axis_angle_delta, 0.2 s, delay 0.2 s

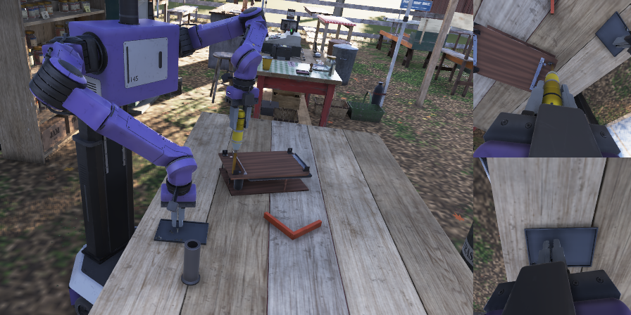R 460 -215 30, -8 9 -99, 75 66 0, 8. L 471 66 262, 0 0 -100, -48 -88 0, 34. Base. Camera 1014 -883 685, -44 78 -45, 84 53 10

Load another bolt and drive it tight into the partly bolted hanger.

right position: 0.0 0.2 0.3; rotation: -0.74 -0.67 0.00 6.6; gripper: 1.0
left position: 0.0 0.0 0.0; rotation: -0.49 -0.87 -0.01 0.1; gripper: 0.0
base: 0.0 0.0 0.0
